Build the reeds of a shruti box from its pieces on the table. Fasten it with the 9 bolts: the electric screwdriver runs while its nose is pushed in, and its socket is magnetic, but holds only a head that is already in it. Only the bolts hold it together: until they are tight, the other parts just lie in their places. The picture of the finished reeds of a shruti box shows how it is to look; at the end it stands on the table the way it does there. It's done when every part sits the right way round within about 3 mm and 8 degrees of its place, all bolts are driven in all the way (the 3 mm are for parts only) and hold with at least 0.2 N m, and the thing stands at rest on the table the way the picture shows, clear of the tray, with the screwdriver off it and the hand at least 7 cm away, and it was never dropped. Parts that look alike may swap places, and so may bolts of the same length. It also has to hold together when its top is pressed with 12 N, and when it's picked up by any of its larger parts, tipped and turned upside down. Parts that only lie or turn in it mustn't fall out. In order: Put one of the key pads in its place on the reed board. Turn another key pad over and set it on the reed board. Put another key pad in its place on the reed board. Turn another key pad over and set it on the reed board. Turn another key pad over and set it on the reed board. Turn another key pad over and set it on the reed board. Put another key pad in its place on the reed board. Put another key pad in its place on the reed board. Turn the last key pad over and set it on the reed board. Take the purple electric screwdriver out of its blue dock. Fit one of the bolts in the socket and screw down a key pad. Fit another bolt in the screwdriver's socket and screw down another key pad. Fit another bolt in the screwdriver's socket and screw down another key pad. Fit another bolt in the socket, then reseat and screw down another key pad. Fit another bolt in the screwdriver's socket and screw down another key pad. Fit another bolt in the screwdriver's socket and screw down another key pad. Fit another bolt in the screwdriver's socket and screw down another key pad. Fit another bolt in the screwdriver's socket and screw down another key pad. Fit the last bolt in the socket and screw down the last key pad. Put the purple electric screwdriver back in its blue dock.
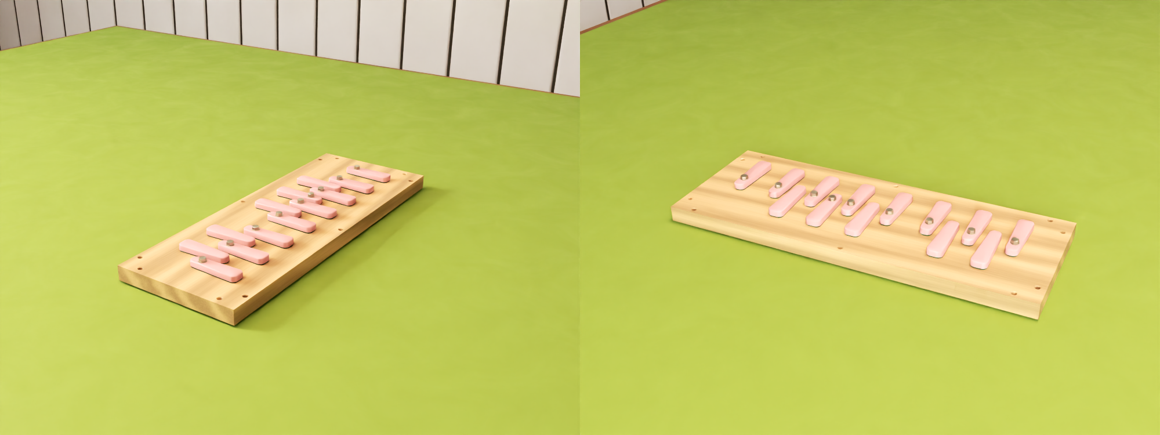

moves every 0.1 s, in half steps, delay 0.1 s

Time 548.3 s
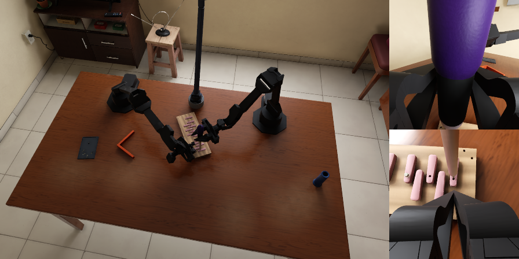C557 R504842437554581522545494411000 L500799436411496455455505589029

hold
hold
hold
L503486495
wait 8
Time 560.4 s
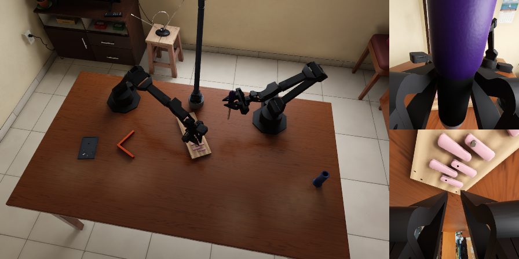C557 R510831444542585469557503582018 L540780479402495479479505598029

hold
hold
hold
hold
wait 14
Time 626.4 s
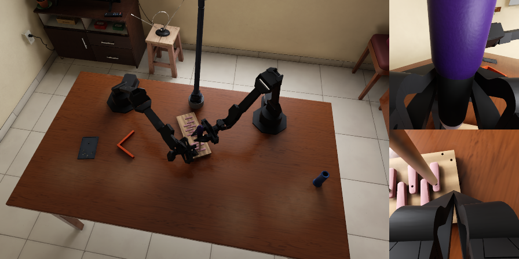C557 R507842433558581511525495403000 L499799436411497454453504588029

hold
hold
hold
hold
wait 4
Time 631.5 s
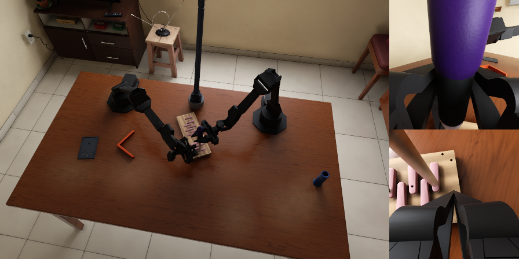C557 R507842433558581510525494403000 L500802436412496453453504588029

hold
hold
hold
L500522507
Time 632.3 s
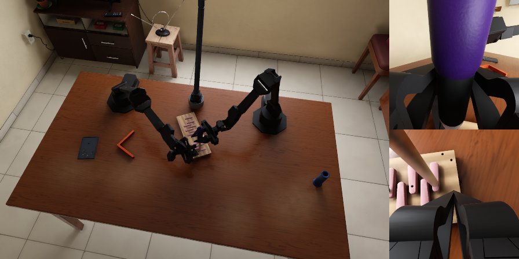C557 R506842433558581510525494403000 L499802436412496453453504588029

hold
L500522507
hold
L501522506
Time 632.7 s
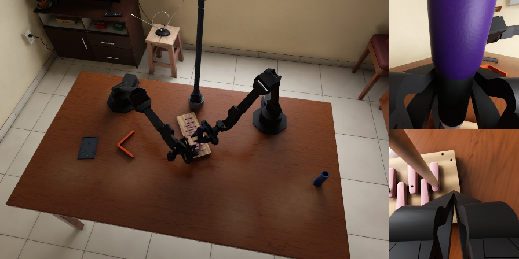C557 R506842433558581510525494403000 L499802436412496453453504588029

hold
hold
hold
hold
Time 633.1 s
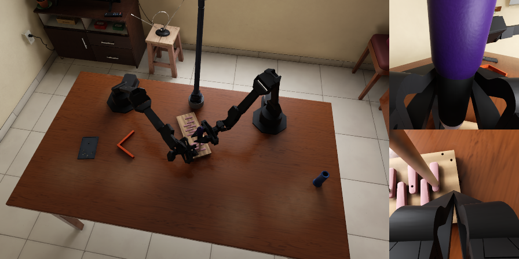C557 R506842433558581510525494403000 L499803436412496453453504588029

hold
L501522506
hold
hold
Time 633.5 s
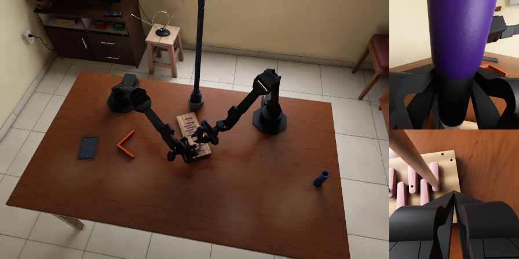C557 R506842433558581510525494403000 L499803436412496453453504588029

L501522506
hold
L501522506
hold
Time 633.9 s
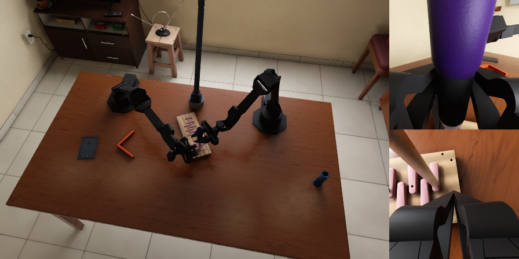C557 R506842433558581510525494403000 L499803436412496453453504588029

L501522506
hold
L501522506
hold
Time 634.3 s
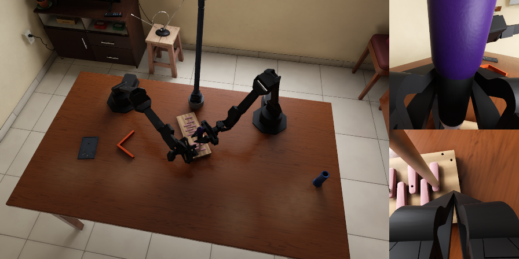C557 R506842433558581510525494403000 L499803436412496453453504588029

hold
hold
hold
hold
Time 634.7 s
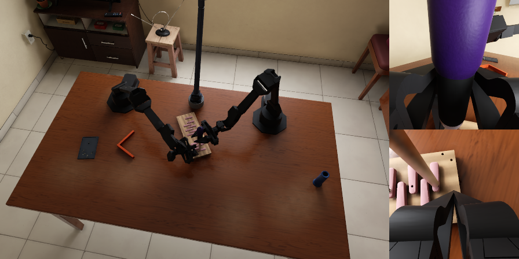C557 R506842433558581510525494403000 L499803436412496453453504588029

hold
L501520506
L499486504499502502500
L499444502496500509500
L497424501494500513500
L498416499
L498400499
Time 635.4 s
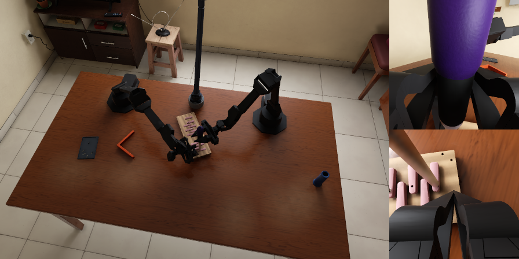C557 R506842433558581510525494403000 L500802436412497453453504588029

L501386498
L501392498
L501402498
L501414498
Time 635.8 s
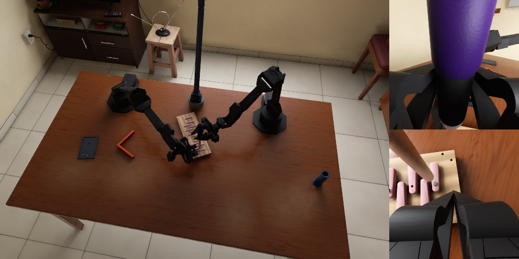C557 R506842433558581510525494403000 L500794436412496453453505588029

L499424497495502511500
hold
L501438496494500513500
hold
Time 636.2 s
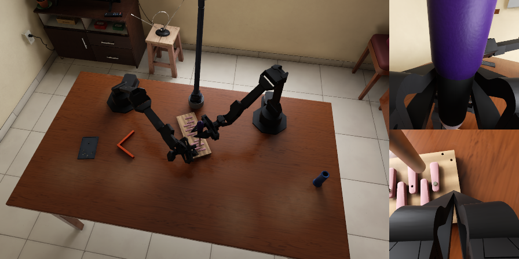C557 R506842433558581510525494403000 L499791436411497455454505589029

hold
L502442497
hold
hold
hold
R493504495499500502500
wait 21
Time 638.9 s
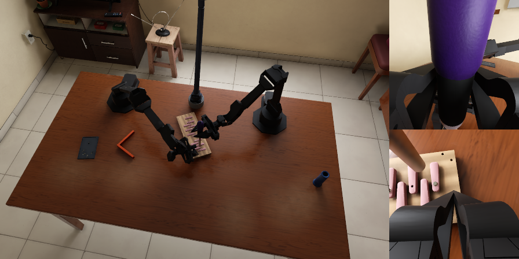C557 R506842433558581510525494403000 L500790436411496454454504589029

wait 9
R493490495497500501500
R490460493497502498500
R484428489493504495500
R470396480493508495500
R451378462493514495500
R422394441496524499500
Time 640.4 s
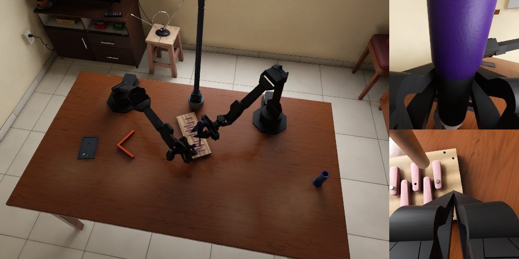C557 R504838433557581510524495403000 L499790436411496454454504589029

R391426430498534506514
R369450422502540508506
R360454421500542510500
R360452425500542510500
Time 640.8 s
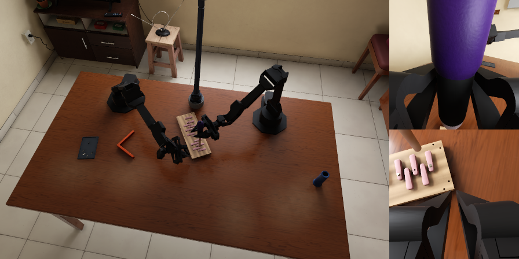C557 R488833424554584503508499400002 L500790436411496454454504589029

R358452434500540510500
R357452443500540510500
R356454452500540510505
R353454460500542510500
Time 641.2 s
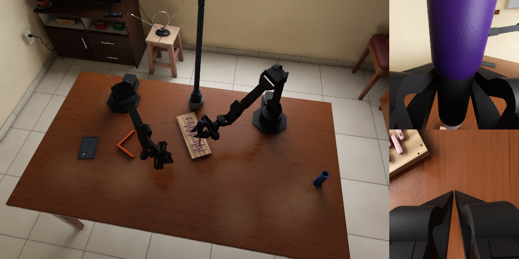C557 R466833414547588496486503401002 L500790436411496454454504589029

R353454467500542510500
R353456474500542510500
R351458480500542510504
R351460487500544510500
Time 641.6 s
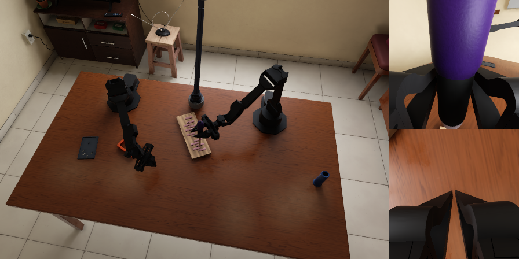C557 R443832410538592491463506407006 L499790436411496454454504589029

R350462496500544510500
R350464503500544510500
R350466513500542510500
R352468522500544510500
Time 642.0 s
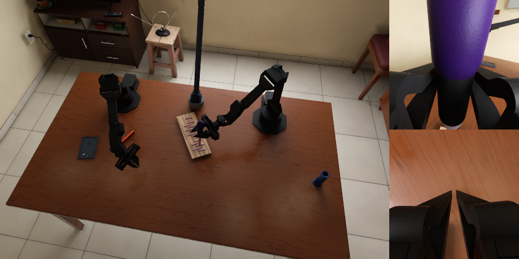C557 R420832411530595488442508419006 L499790436411496454454504589029

R353470530502544511503
R357472538502544511500
R362474546502544511500
R362476553502544511500
